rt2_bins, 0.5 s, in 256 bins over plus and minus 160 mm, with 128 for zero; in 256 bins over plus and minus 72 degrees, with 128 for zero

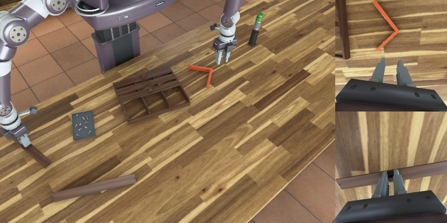R 173 -644 61, 1 0 -100, 97 25 1, 17. L 370 268 152, 0 0 -100, 26 97 0, 32. Base. Camera 1016 -581 1022, -49 40 -77, 62 79 1

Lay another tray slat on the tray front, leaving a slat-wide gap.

0 143 175 155 128 128 139 255 128 128 128 128 128 128 169 128 128 128
